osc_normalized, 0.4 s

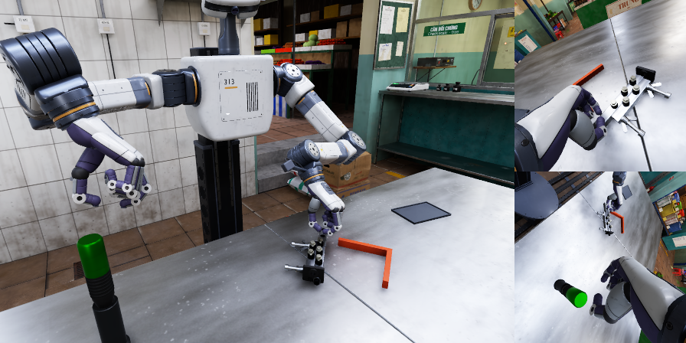R 562 -469 262, 21 -31 -93, 6 95 -30, 14, tips 18 26 106, 17 68 108, 7 43 74, -10 40 66, -21 39 60. L 518 16 32, 8 -25 -97, -95 -32 0, 0, tips 17 -38 107, 18 -57 108, 6 -44 74, -10 -40 66, -21 -39 60. Camera 1041 -486 474, -81 48 -35, 51 86 -2

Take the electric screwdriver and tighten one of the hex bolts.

[0.045, -0.152, 0.041, 0.255, 0.100, -0.607, 0.71, 0.000, 0.000, 0.000, 0.000, 0.000, 0.000, 0.000, 0.000, 0.000, 0.000, 0.000, 0.000, 0.000, 0.000, 0.000, 0.003, 0.003, -0.060, 0.000, 0.000, 0.000, 1.00, 0.000, 0.000, 0.000, 0.000, 0.000, 0.000, 0.000, 0.000, 0.000, 0.000, 0.000, 0.000, 0.000, 0.000, 0.000]
